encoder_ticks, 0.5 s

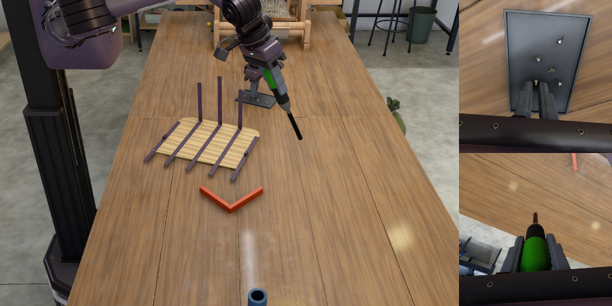R joints 135 59 -123 94 -74 9 94, 582 -357 1145, 42 0 -91, -46 86 -21, 30. L joints 83 28 -124 53 -61 16 -88, 565 310 780, -9 4 -100, -47 -88 1, 9. Torso joints 751. Base. Camera 469 -1368 1655, 0 82 -57, 100 0 0
3587,2718,654,3122,1207,2150,3114,30,2997,2368,641,2654,1353,2234,1051,9,751,0,0,2048

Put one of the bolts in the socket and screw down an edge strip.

3588,2718,654,3123,1207,2150,3114,0,2992,2369,641,2654,1358,2231,1052,9,751,0,0,2048
